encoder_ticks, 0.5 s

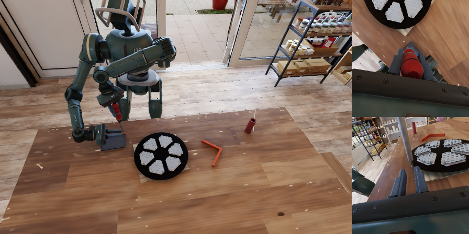R joints 40 24 -45 68 -56 77 -92, 471 -23 101, -23 96 -16, 97 24 1, 18. L joints 124 3 -115 83 -66 83 -61, 474 4 282, 17 20 -96, 75 -66 0, 30. Torso joints 362. Base. Camera 1100 282 983, -66 1 -75, -2 100 4
2501,2325,1532,2819,1413,2925,1003,18,3464,2084,742,2996,1301,2989,1348,30,362,0,0,2048

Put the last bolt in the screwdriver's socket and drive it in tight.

2524,2539,1507,3078,1283,2920,1069,70,3454,2200,717,3013,1252,2964,1170,0,362,0,0,2048
